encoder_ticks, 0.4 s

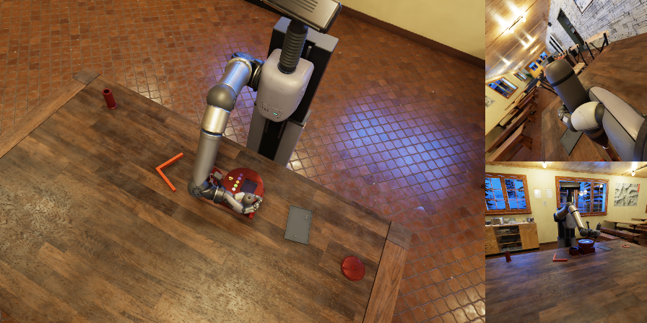R joints 117 -10 4 78 82 -85 -43, 458 114 236, -77 64 -4, 63 75 -21, 0, tips 14 42 100, 17 49 104, 3 47 104, -11 48 104. Torso joints 752. Base. Camera 906 183 1168, -50 -16 -85, -46 88 10
3376,1933,2095,2931,2984,1076,1563,0,14,42,100,17,49,104,3,47,104,-11,48,104,752,0,0,2048

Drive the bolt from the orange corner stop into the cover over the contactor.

3401,1951,2107,2993,2988,1077,1456,0,17,49,97,17,41,102,4,47,104,-11,48,104,752,0,0,2048
